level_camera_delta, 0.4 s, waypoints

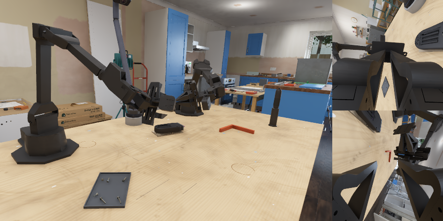R 8 165 725, 58 36 73, 16 -93 33, 38. L 55 163 873, -95 30 4, 30 92 24, 7. Camera 337, 1 23 97, 100 -4 0

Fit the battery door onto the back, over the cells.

R475535428467503517485 L461539533521504454496
